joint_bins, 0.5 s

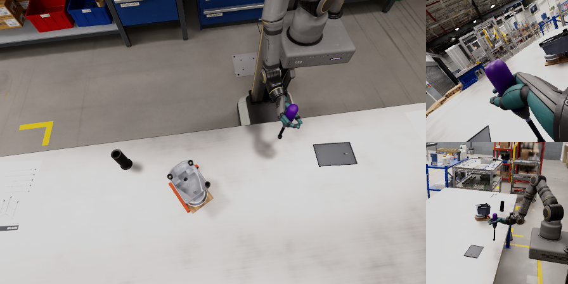R joints 61 50 18 126 121 65 -100, 474 -120 155, 65 73 -22, 74 -67 -1, 1, tips 13 40 103, 18 62 104, 3 44 104. Torso joints 577. Base. Camera 890 -434 870, -46 0 -89, 9 100 -4

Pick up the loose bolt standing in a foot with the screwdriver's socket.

128 130 127 127 128 129 127 0 128 128 128 128 128 128 128 128 128 128 128 128 128
